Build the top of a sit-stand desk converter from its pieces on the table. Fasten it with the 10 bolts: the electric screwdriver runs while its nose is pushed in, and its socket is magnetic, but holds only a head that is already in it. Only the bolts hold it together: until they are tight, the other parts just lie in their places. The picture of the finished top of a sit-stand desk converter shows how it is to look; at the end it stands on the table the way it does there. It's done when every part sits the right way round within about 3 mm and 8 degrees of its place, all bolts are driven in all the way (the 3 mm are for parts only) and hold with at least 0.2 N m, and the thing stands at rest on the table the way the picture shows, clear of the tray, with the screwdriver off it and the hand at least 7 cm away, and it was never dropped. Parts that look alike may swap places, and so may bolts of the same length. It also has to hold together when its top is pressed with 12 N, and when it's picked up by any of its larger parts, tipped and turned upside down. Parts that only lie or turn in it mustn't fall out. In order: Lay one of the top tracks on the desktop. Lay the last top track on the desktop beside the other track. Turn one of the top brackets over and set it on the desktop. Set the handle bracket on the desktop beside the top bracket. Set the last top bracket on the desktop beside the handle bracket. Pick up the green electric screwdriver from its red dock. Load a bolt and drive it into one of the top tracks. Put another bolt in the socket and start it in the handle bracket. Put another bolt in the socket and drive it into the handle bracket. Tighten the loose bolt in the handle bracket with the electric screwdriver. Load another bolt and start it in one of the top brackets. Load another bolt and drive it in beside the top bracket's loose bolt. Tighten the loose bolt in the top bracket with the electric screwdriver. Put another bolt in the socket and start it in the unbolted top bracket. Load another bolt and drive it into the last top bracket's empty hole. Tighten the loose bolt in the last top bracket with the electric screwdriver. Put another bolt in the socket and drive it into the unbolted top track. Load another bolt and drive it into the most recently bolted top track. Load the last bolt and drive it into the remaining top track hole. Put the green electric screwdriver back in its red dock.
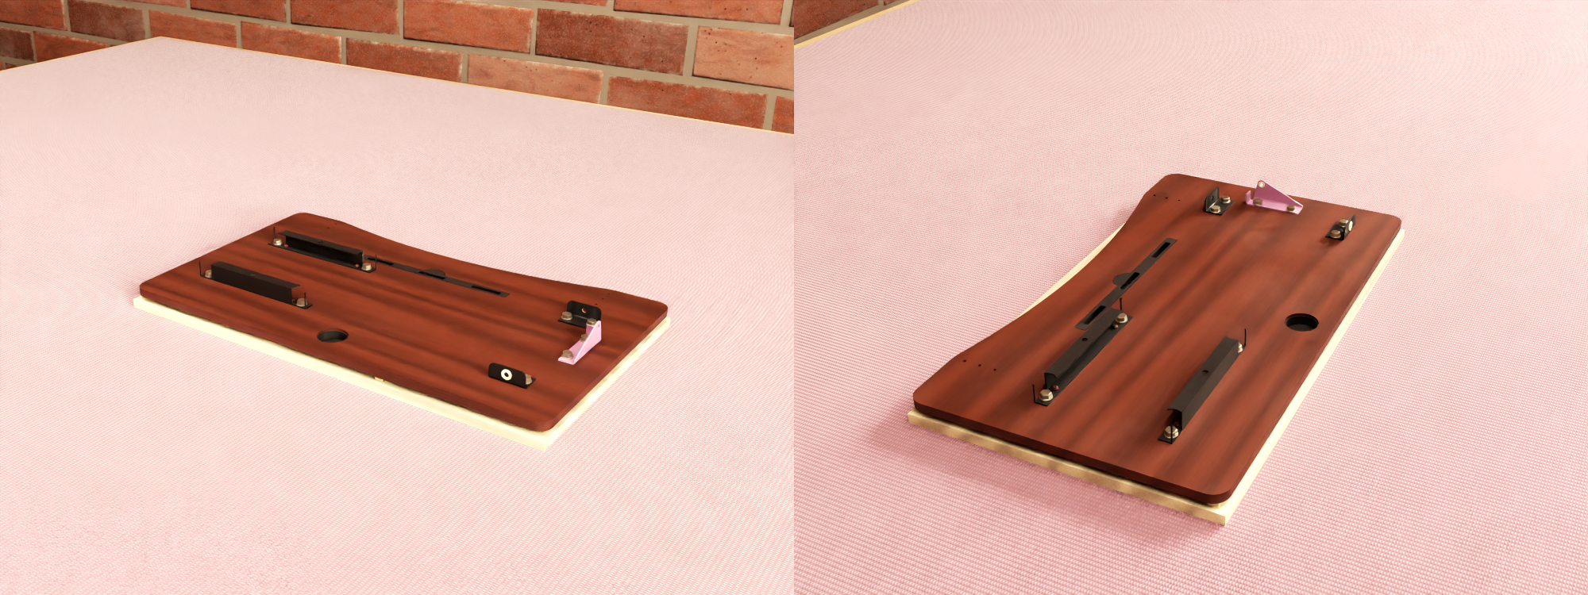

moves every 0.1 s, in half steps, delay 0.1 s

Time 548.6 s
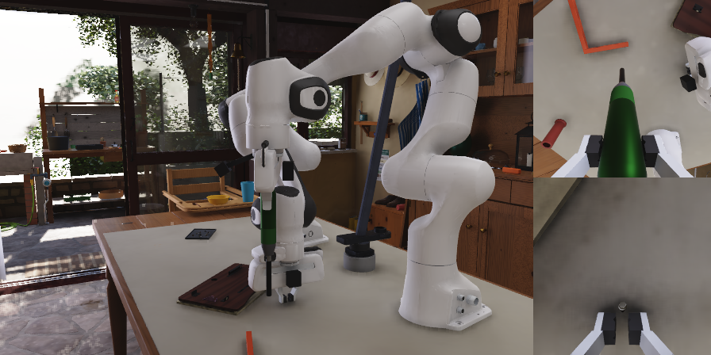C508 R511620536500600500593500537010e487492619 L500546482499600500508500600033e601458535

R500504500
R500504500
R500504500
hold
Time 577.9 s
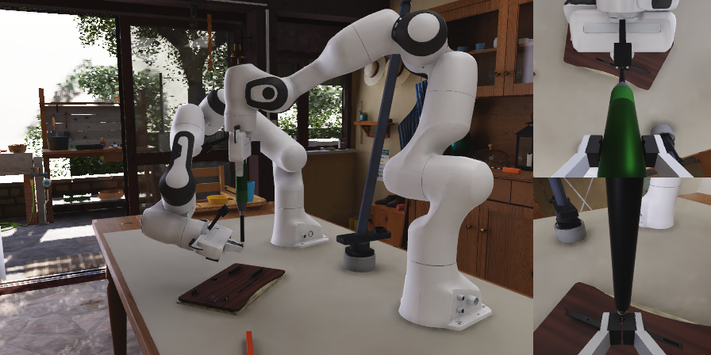C508 R481593566596526492492499400002e451498656 L481541566500600500508500600033e594459538

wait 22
L500500500
L500502500
L500504500
L500504500
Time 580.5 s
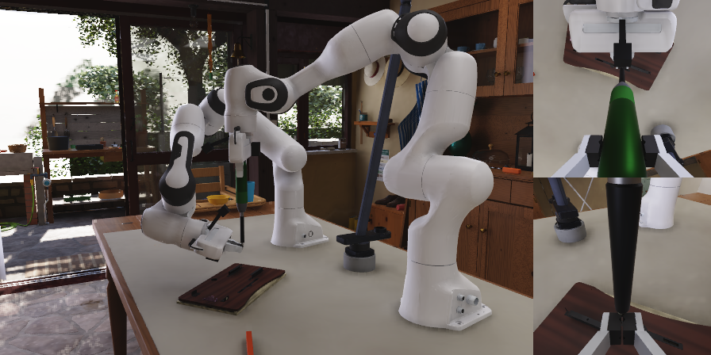C508 R481593566596526492492499400002e451498656 L481542566499600500508500600033e594459538

L500504500
hold
hold
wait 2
Le493496483
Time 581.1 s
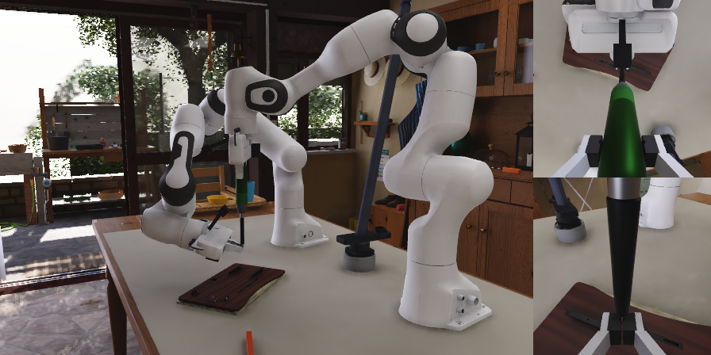C508 R481593566596526492492499400002e451498656 L481542566499600501508500600033e594459538

hold
hold
hold
hold
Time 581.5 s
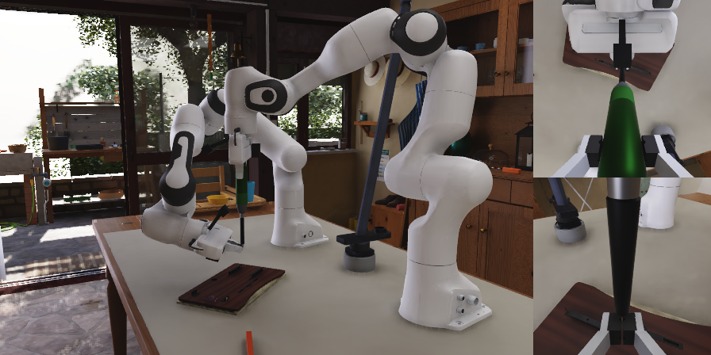C508 R481593566596526492492499400002e451498656 L481542566499600500508500600033e593458536

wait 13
L500500500500492500500
L500500500500478500500
L500500500500470500500
L499500498500468500500
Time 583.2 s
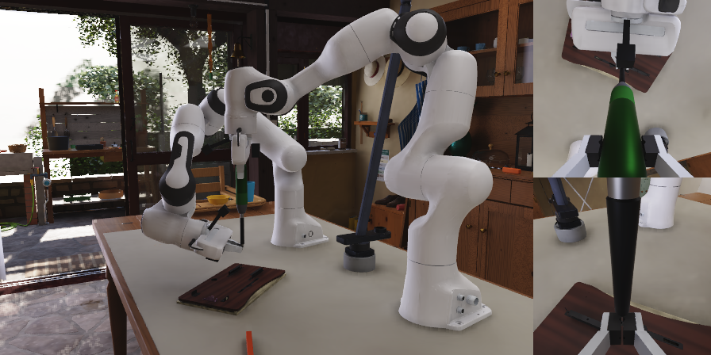C508 R481593566596526492492499400001e451498656 L481543566499600500494500600033e593459536

L500500500500466500500
L500500500500466500500
L500500500498468501500
L499500498500468500500
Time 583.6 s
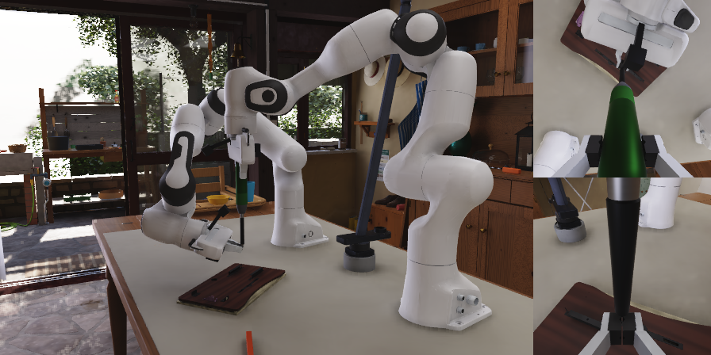C508 R481593566596526492492499400001e451498656 L481543566499600500469499595033e593459537

L500498500500466500500
L500498500498466501500
L500500500498468501500
L499500498500468500500
